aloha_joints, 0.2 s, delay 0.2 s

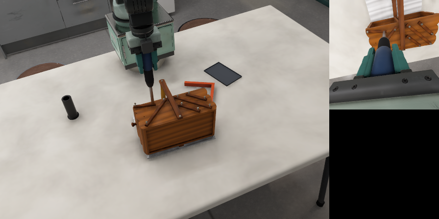R joints 8 24 -4 101 1 54 -7, 467 -122 323, 2 -1 -100, 9 100 -1, 35. Camera 1240 -337 920, -67 22 -70, 39 92 -8
[0.143, 0.418, -0.063, 1.756, 0.024, 0.944, -0.121, 0.37]

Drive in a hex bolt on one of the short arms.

[0.123, 0.430, -0.068, 1.758, 0.004, 0.940, -0.098, 0.00]
